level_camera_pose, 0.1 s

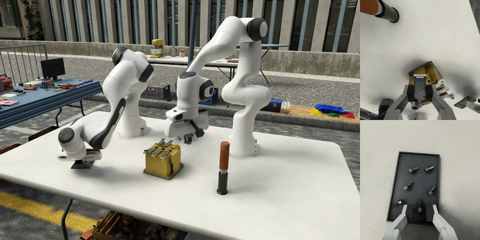R -494 655 1181, -6 77 63, 100 0 9, 20. L 30 469 1022, 0 100 0, -87 0 -50, 17. Camera 689, 0 35 94, 100 0 0
R376664545494577563600500509020 L507617506500600500413500450017

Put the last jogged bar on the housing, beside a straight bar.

L503619512499600500406499465008
